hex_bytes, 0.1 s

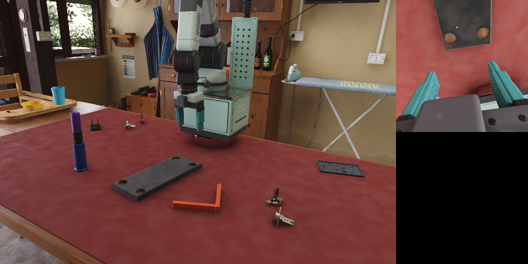R -20 317 991, 6 99 8, -80 0 60, 78. Camera 1240, 1 33 94, 100 -2 0

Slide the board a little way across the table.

7918299057E97D880E2B9
